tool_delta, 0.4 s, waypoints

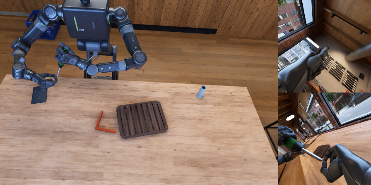R -444 899 773, 87 28 41, 44 -3 -90, 0, tips 19 41 105, 19 54 107, 6 45 63, -10 43 56, -22 41 51. L -407 705 852, -70 -30 65, 44 54 72, 0, tips 65 -95 79, 22 -37 72, 5 -34 69, -11 -28 63, -28 -40 73. Base. Camera 1881, 4 79 61, 100 -6 0

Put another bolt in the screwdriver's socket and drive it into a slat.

R506499500515501503500t500504497i500496498m500500501r500500500l500500500 L500500500500500500500t499499500i501498495m500496494r500497495l500500499 B500500500
